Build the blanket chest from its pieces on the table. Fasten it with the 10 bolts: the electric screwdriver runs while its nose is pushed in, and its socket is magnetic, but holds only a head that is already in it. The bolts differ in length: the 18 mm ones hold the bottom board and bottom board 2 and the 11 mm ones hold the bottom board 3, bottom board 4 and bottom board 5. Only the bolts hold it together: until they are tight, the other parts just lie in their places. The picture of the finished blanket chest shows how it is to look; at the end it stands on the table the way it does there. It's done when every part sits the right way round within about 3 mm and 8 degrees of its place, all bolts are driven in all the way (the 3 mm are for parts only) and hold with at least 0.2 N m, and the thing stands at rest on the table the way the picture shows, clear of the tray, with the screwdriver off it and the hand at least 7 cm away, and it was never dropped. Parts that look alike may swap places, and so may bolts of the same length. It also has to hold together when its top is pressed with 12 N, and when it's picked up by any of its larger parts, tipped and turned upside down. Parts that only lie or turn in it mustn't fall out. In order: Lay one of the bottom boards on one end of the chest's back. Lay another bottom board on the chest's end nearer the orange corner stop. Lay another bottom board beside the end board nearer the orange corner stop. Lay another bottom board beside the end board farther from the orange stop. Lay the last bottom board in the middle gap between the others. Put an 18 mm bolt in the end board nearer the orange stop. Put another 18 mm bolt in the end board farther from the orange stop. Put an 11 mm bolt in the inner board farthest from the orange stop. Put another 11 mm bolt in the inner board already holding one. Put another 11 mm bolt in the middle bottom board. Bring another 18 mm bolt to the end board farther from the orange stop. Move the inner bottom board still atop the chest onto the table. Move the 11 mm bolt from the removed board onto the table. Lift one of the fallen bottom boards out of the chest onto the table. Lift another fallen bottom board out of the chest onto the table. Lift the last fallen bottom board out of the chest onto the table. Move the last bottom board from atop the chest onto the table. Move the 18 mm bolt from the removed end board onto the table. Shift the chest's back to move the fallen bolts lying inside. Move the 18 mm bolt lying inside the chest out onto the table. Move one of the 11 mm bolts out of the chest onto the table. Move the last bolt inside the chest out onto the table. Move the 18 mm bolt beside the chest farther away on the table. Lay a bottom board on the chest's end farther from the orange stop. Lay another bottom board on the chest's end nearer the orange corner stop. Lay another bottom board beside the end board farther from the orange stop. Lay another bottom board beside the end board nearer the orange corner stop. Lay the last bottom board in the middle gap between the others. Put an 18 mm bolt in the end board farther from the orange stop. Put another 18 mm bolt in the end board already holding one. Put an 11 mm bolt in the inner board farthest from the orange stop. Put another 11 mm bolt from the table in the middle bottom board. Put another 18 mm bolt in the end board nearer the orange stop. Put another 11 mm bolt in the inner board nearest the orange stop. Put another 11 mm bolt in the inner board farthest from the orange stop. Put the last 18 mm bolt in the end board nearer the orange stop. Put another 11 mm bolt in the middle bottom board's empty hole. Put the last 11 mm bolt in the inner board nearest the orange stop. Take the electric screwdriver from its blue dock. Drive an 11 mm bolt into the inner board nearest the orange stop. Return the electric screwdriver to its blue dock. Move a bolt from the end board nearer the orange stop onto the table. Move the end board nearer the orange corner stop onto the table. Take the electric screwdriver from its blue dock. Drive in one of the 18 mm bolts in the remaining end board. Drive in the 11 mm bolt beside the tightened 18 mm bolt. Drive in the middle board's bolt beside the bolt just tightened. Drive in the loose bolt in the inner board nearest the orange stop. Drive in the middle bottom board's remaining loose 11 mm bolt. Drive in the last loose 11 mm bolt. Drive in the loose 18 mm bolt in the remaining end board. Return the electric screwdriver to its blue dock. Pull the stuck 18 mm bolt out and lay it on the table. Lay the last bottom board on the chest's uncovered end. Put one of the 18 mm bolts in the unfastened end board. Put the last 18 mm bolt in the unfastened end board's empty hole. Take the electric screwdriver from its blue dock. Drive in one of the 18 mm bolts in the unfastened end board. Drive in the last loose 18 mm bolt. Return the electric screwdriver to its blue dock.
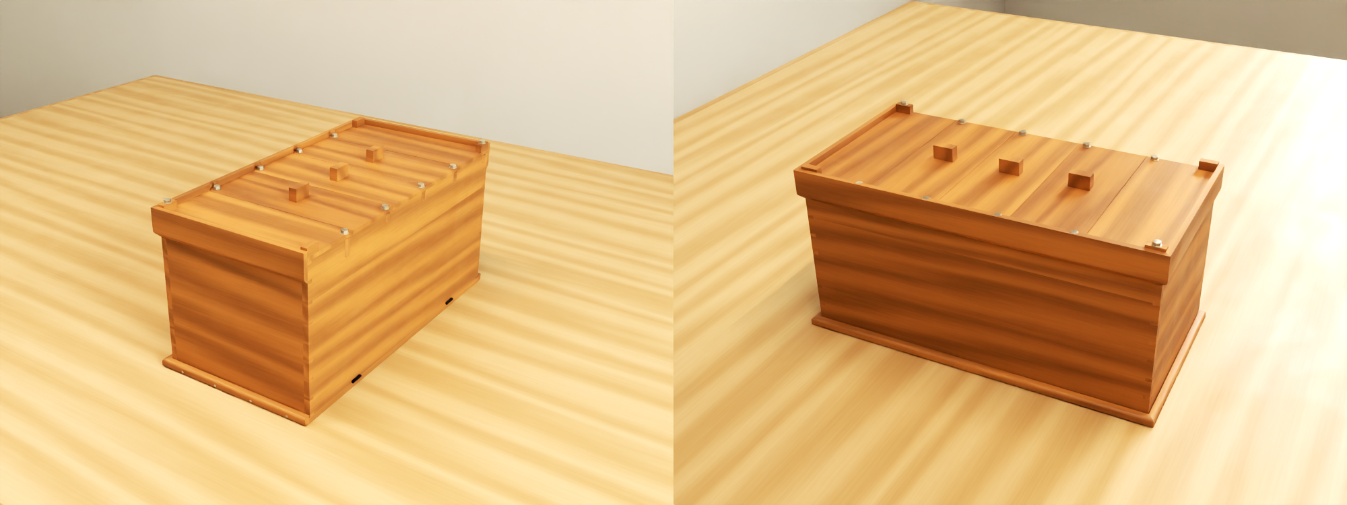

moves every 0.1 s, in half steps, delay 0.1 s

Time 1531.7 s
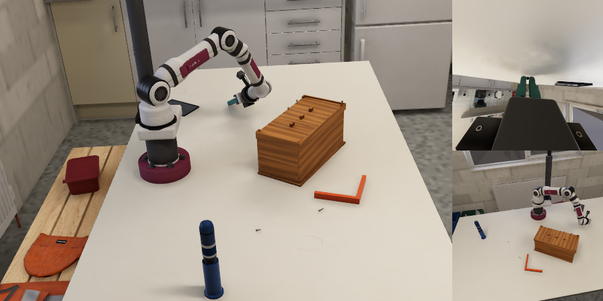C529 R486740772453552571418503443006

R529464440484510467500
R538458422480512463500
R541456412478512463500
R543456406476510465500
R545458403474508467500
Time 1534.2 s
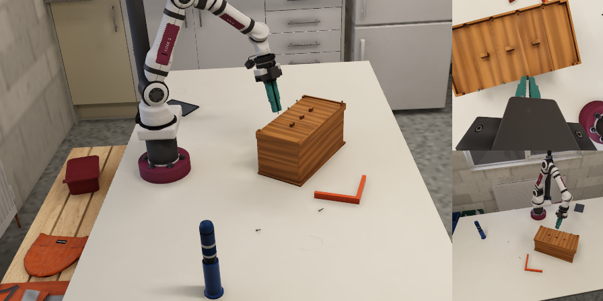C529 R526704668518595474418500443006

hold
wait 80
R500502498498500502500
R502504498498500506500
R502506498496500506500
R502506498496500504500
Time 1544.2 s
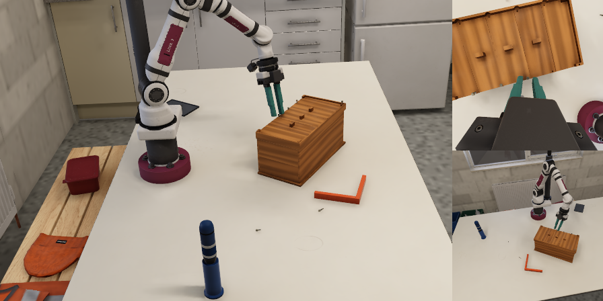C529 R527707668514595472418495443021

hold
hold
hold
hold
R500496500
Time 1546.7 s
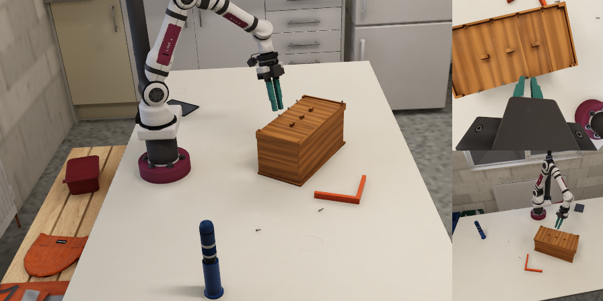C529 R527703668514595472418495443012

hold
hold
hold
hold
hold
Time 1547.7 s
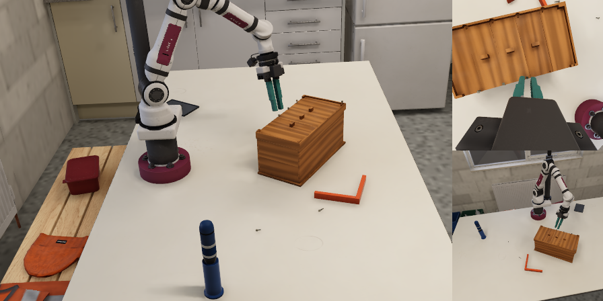C529 R527703668514595472418495443012

hold
hold
hold
hold
hold
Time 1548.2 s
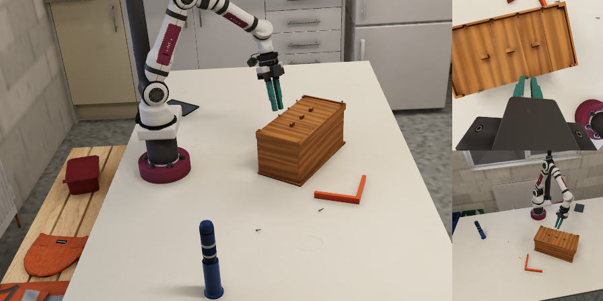C529 R527703668514595472418495443012

hold
hold
hold
hold
hold
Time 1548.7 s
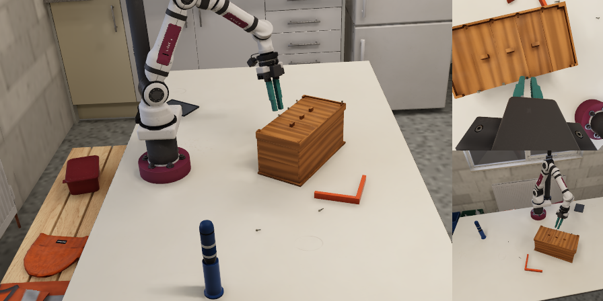C529 R527703668514595472418495443012

hold
hold
hold
hold
hold
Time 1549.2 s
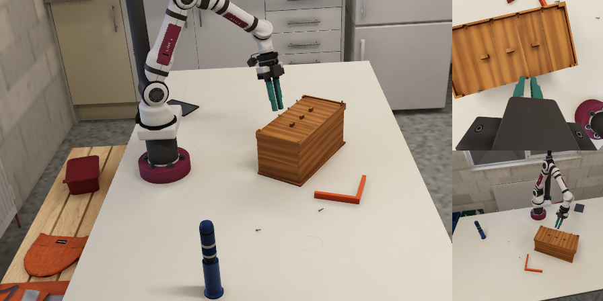C529 R527703668514595472418495443012

hold
hold
hold
hold
hold
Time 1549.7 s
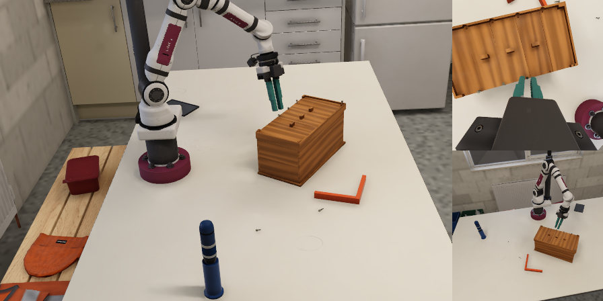C529 R527703668514595472418495443012

hold
hold
hold
R500500500500500500510
R500496496502502500500
R502490492508506500500
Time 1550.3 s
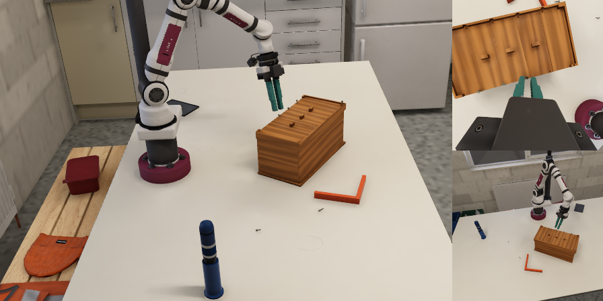C529 R527703668514595472418496443015

R505480480516514499500
R508470468524522499500
R511466451532530496500
R515464437538536496500
R518472427540538496500
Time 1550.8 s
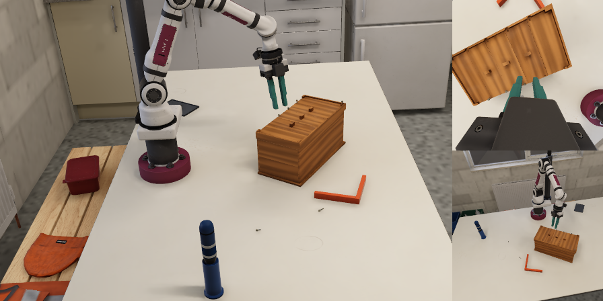C529 R529695657513599493407509463022

R518482419540540496500
R521494413538538496500
R523504407538536496500
R523514403536536494500
R523522403534536494500
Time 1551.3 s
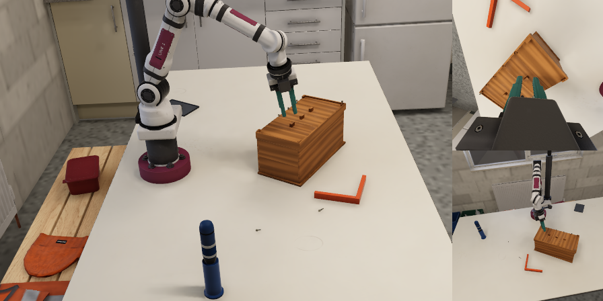C529 R535693635519595524402519501022

R521528407534534494500
R521534413534532494500
R521542417532530494500
R522548419532530494500
R520554423532530494500
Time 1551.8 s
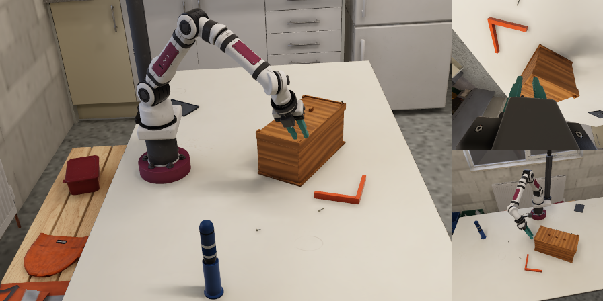C529 R541701614532584543407518532022

R520562429532528492500
R518568433530528492500
R514574433530526492500
R515578439530526492500
R515586445530526492500
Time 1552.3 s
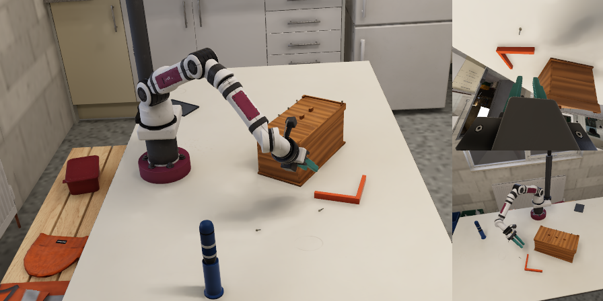C529 R545717595548567556419510557022

R516586455528524492500
R512580465524520493500
R509566477518514495500
R505546488510510495500
R504528494506506498500
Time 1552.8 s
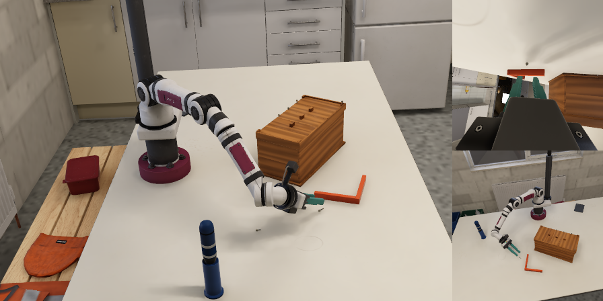C529 R548735584561551560429501571022

hold
hold
hold
hold
hold
hold
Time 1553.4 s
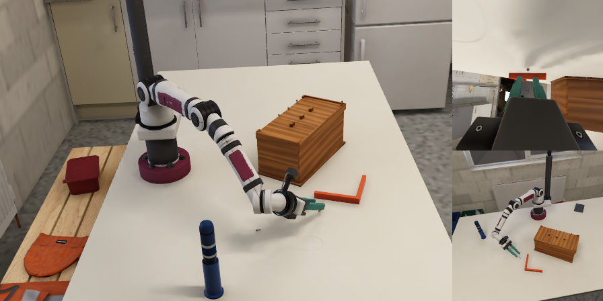C529 R548737584563550560431500572022

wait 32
R500502500500500500488
R500504502
R502506504
R504510504
R506512504
R506514506
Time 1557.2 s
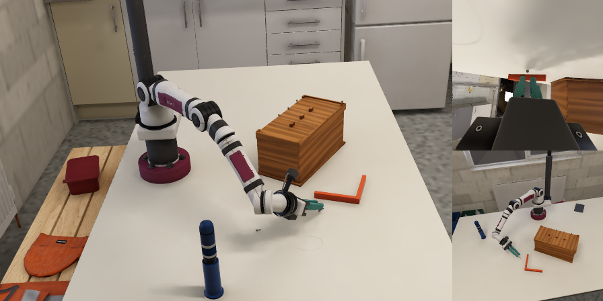C529 R549739585563550560431500572010

R504514504
R502512502
R502508500
R502506500
hold
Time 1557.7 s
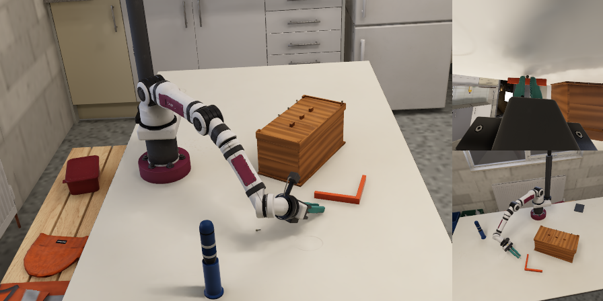C529 R550742585563550560431500572010

R500502500
R500502500500500500490
hold
hold
hold
hold
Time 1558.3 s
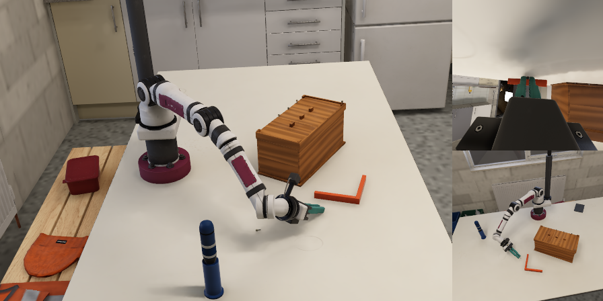C529 R550742585563550560431500572006

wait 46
R500500500
R500494502498498502500
R500488504496498504500
R498476508493498510500
R497466516489496517500
R496456530481492527500
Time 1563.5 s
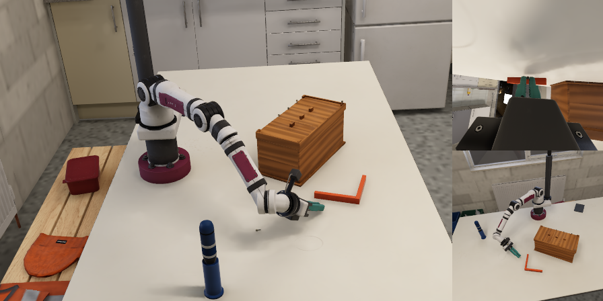C529 R550740586561553559430500572006

R492448542474490533500
R493436552470488538500
R495428556470488538500
R499424558470490536500
R501422560470492534500
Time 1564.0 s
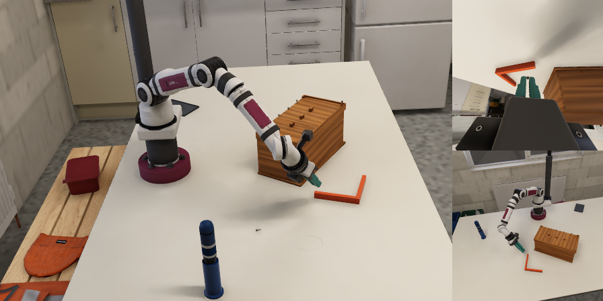C529 R549726597538580547426496567006

R499424560470492532500
R497424562470492530500
R495428562468492530500
R495434562464492530500
R495444562462492530500
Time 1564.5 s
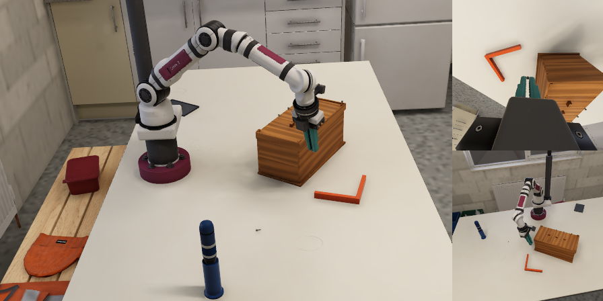C529 R548706613512597523423494564006

R495454562460492530500
R495472558456492530500
R497488552455494526500
R498506540459494522500
R499520526467494518500
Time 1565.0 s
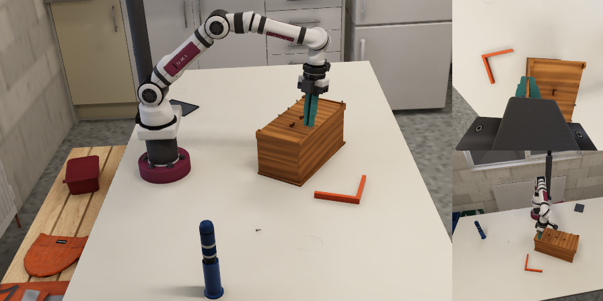C529 R547697628486598486420497560006

R499528514479496511500
R500528508488498505500
R500520502
R500512500
hold
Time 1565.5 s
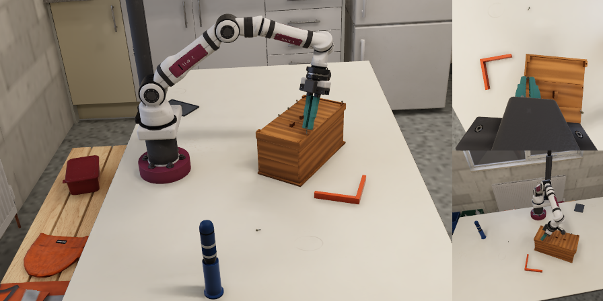C529 R547703632478592468418501558006

hold
hold
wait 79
R502500500
R502502498
R502504498
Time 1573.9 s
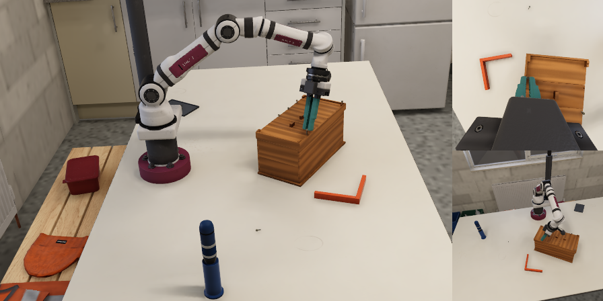C529 R547704632478592468418500558006

R500506500
R500508500
R500508500
R500506498
hold
hold
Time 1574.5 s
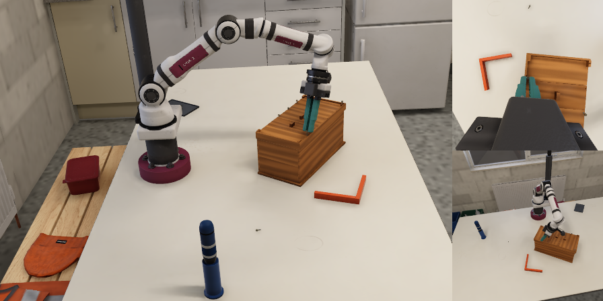C529 R547705632478592468418500558006

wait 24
R500504498
R500502498
hold
R500500498
hold
hold
R502500500
R502500502
hold
hold
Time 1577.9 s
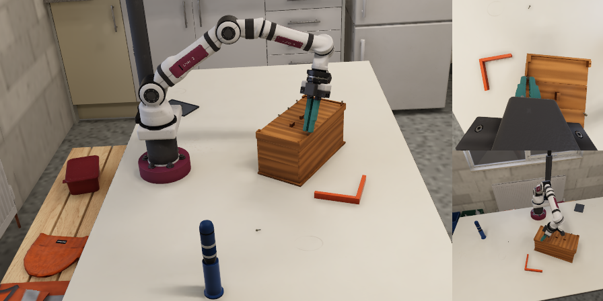C529 R547705632478592468418500558006

R500502502
R500504500
R500506500
hold
hold
hold
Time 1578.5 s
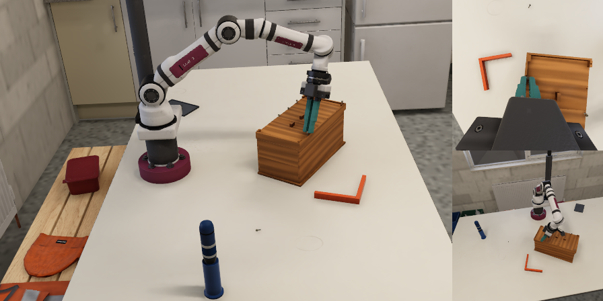C529 R547706632478592468418500558006

hold
hold
hold
hold
R500500500500500500508
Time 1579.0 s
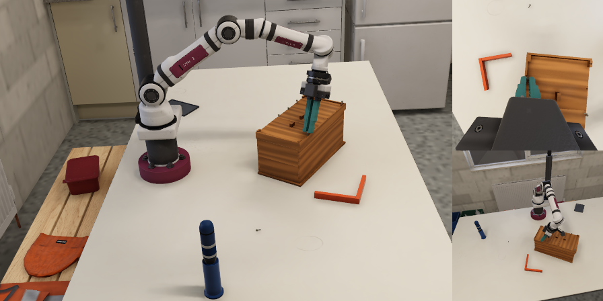C529 R547706632478592468418500558006

hold
R500500500500500500514
R500500500500500500506
hold
hold
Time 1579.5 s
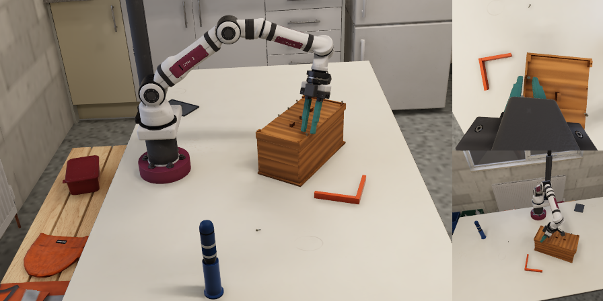C529 R547706632478592468418500558017

hold
hold
R500496500
R500492500
R502488500
R500484500
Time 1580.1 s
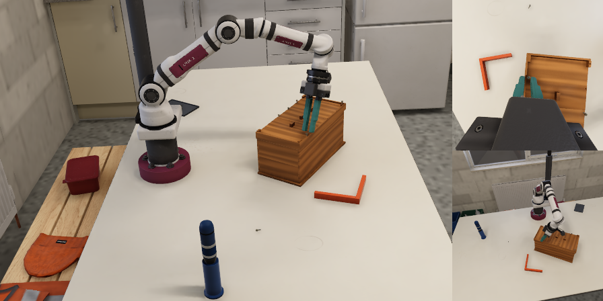C529 R547704632478592468418501558012

R500482500
R498484500
R498490500
hold
hold
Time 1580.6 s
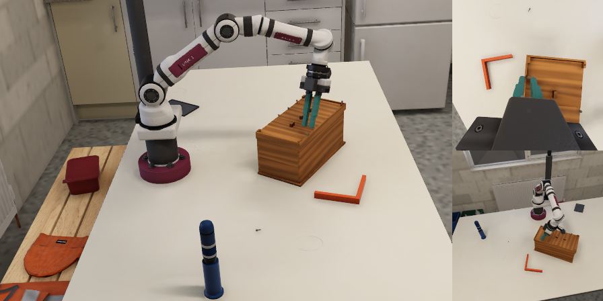C529 R547701632478592468418501558012

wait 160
R500498500502500500510
R496492496506502498500
R489488489512506495500
R479486475521510489500
R470488462531514484500
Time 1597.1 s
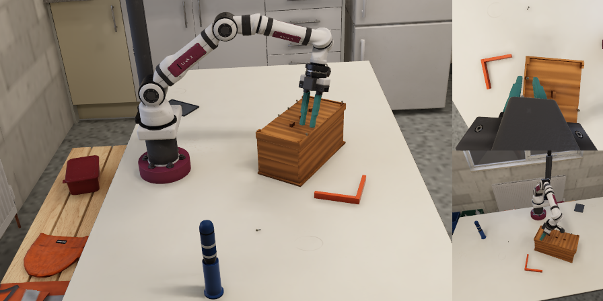C529 R546699631479594473419499559022

R463494448537518480500
R459504440539518476500
R457520438537518474500
R454532436533516476500
R454540434529516476500
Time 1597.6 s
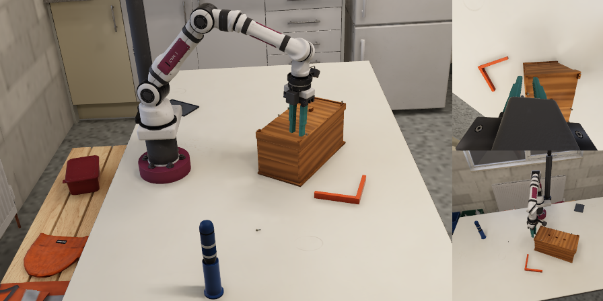C529 R537700618497600506428494569022

R454546432525514477500
R454548434521514477500
R457552438521514475500
R457556438519512475500
R454556436517512475500
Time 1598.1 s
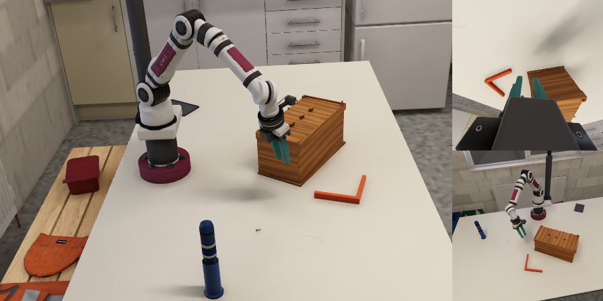C529 R525711600521594528436492576022

R456558436517514475500
R458560434517514473500
R458556434516514471500
R458554434514516467500
R460550434514518463500
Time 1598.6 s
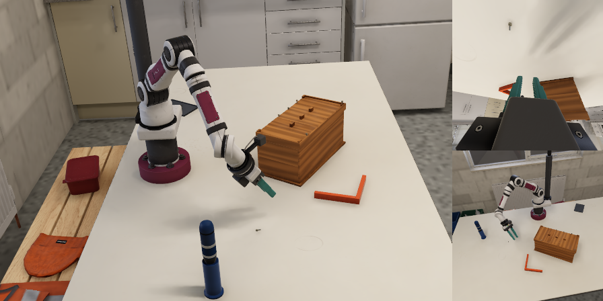C529 R513728581549578539445494583022

R464546436514518463500
R471538444512518463500
R478530455508516468500
R484518469505512478500
R491508482503508486500
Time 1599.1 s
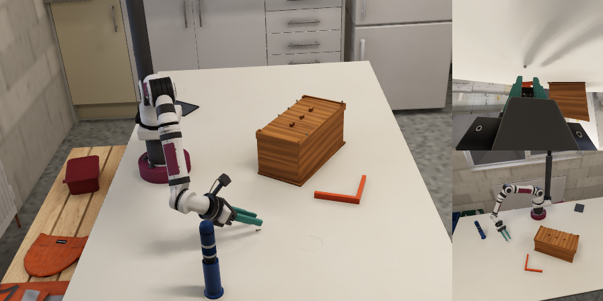C529 R505737568574555537456499590022

hold
R500502498
hold
R500500500500500500500
hold
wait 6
